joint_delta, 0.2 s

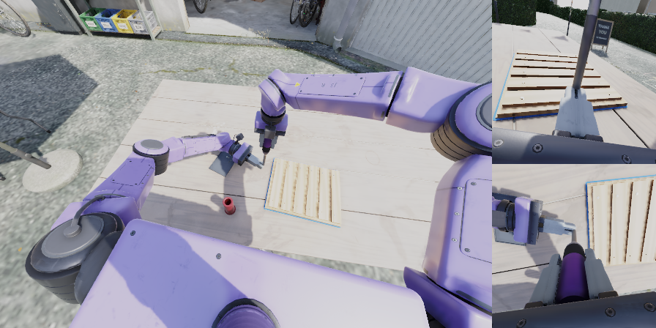R joints 119 8 61 87 98 83 38, 483 22 1000, 0 0 -100, 7 -100 0, 30. L joints 63 27 76 55 22 -90 82, 484 32 835, -34 -93 -12, -94 34 0, 2. Torso joints 767. Base. Camera 116 15 1466, 49 11 -86, 22 -97 0

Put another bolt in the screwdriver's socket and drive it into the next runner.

R500501500502499497502491 L500501501501501499500498 B500500500
